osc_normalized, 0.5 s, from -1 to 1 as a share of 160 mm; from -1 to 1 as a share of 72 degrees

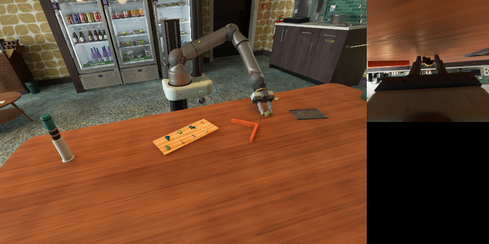R 476 381 17, 80 -16 -58, 19 98 0, 34. Base. Camera 1218 -214 522, -84 15 -53, 22 97 -8

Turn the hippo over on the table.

[0.000, 0.000, -0.007, 0.006, -0.005, 0.000, 0.44, 0.000, 0.000, 0.000]
